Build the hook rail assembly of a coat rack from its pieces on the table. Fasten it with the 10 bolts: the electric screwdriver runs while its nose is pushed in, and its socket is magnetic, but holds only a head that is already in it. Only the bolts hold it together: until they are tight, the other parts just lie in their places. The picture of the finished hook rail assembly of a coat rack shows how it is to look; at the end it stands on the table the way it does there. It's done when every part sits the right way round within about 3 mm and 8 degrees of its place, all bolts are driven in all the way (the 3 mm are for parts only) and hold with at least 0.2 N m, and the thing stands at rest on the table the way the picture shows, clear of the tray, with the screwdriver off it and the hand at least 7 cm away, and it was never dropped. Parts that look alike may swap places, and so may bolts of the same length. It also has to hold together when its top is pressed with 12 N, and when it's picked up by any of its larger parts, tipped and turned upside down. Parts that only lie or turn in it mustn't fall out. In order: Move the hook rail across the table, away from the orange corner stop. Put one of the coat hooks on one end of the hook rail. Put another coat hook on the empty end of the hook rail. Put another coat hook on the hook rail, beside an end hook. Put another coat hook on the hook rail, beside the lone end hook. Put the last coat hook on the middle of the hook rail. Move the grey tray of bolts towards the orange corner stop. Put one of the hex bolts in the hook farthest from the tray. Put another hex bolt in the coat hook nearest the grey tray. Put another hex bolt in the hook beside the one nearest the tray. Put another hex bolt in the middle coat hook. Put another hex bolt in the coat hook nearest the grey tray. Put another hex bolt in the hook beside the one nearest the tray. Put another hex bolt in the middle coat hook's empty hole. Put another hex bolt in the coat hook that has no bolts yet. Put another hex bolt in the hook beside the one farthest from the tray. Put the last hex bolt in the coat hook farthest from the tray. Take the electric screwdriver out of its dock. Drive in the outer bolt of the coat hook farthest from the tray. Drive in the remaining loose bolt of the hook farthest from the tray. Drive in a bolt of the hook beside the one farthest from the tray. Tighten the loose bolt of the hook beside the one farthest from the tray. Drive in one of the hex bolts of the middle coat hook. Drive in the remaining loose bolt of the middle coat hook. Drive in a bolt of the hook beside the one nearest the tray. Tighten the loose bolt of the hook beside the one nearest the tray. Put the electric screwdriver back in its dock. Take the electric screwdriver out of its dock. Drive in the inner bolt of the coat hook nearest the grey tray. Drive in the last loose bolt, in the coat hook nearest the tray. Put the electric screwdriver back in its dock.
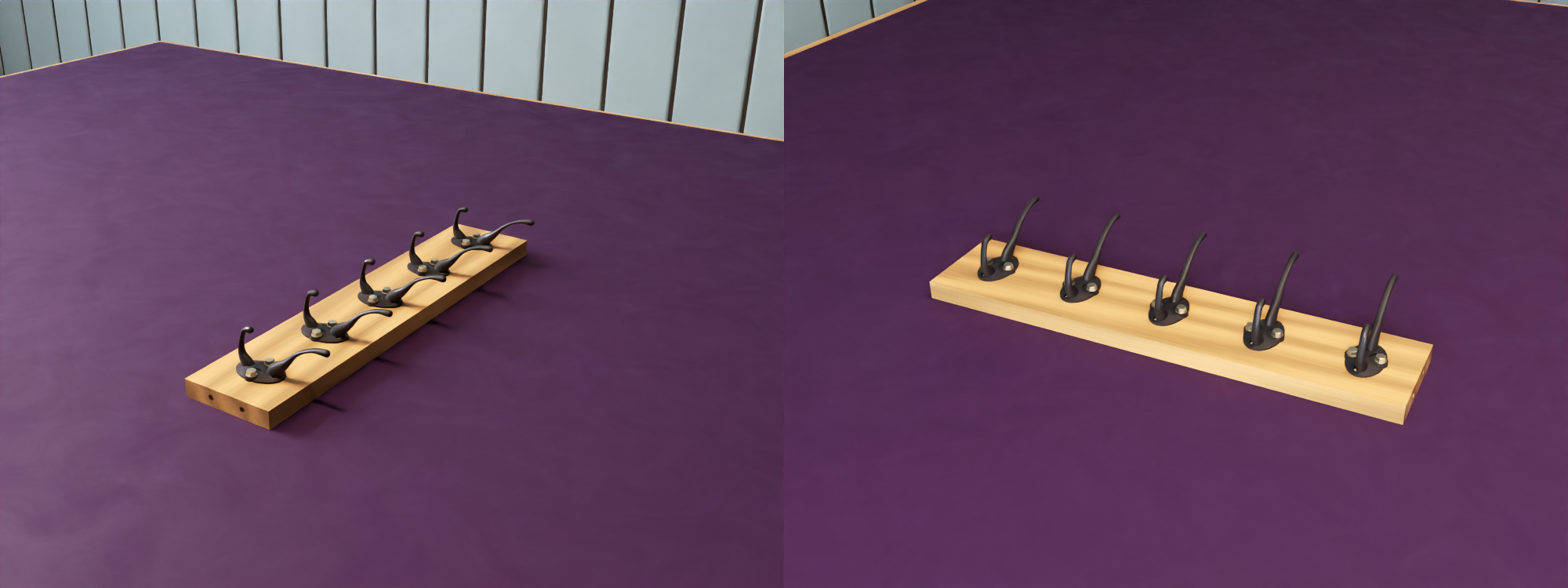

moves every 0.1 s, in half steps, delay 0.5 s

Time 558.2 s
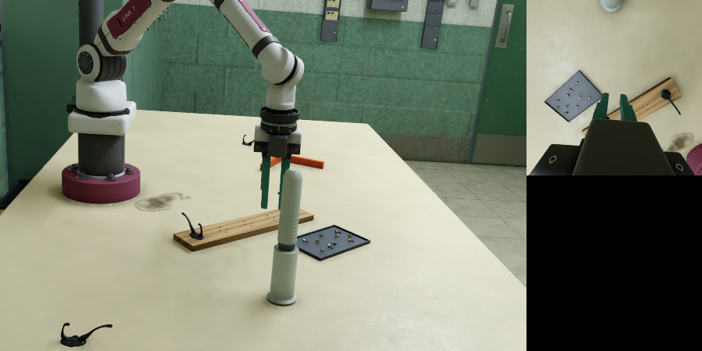C518 R512599514501600504400501506020

R454498423502538498500
R450500424502538498500
R446502424500540498500
R443504429500538500500
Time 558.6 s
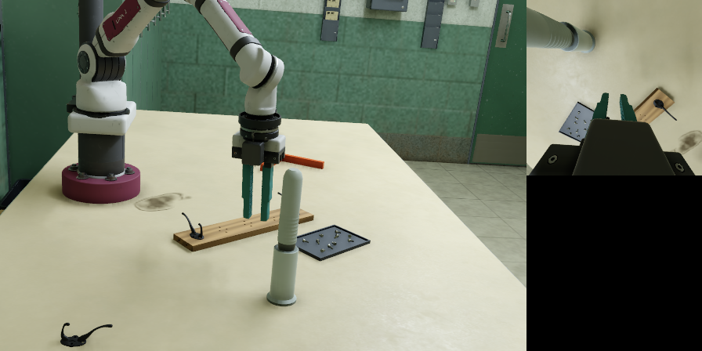C518 R503599498504600505406502533020

R441504431500538500500
R437504431502538498500
R433506432501538496500
R431506432500538496500
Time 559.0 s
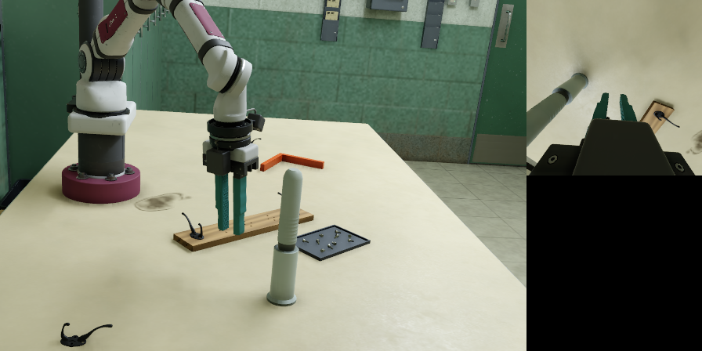C518 R493598481507600506419502558020

R431508432500538498500
R429508430498538498500
R427510431498538496500
R425512433497538494500
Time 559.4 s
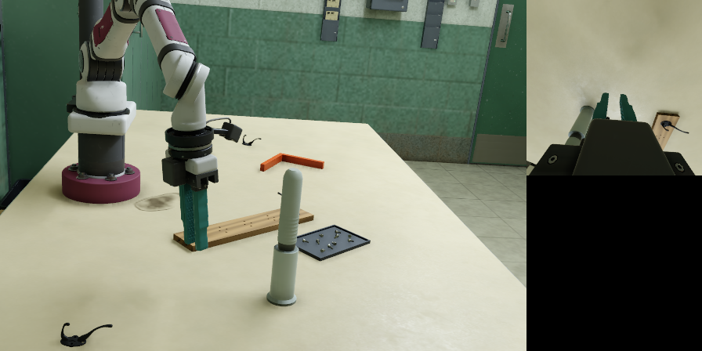C518 R479599467510599505439502579020

R425514433495536495500
R430516436493532495500
R438520443494528497500
R450522454494520499500
